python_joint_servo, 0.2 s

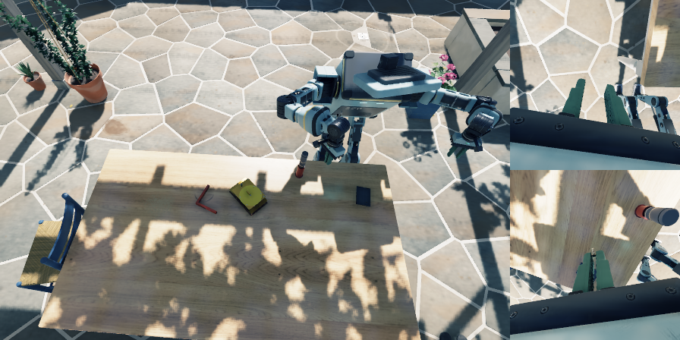R joints 138 44 -83 91 -83 104 -72, 555 -259 1101, 15 1 -99, -85 -50 -14, 6. L joints 119 74 -65 115 96 -107 -152, 441 394 1040, 15 0 -99, -23 -97 -3, 30. Torso joints 377. Base. Camera 1254 -565 2187, -50 -3 -86, -6 100 0
right.servo_j([2.411, 0.768, -1.450, 1.583, -1.441, 1.807, -1.254])
right.gripper.move(0.006)
left.servo_j([2.082, 1.297, -1.129, 2.008, 1.667, -1.862, -2.652])
left.gripper.move(0.030)
torso.move(0.377)
base.move(0.000, 0.000, 0.000)

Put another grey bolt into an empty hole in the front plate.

right.servo_j([2.417, 0.857, -1.445, 1.570, -1.468, 1.811, -1.135])
right.gripper.move(0.000)
